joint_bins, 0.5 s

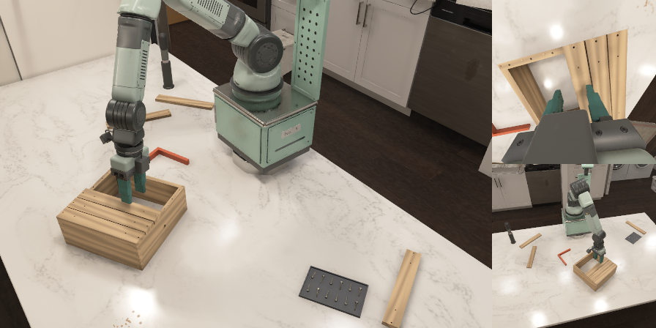R joints 10 44 24 112 -36 23 -78, 472 50 134, 12 7 -99, 88 45 14, 46. Camera 762 914 913, -48 -62 -62, -79 61 0

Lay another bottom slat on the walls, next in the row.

76 93 106 182 150 101 205 136
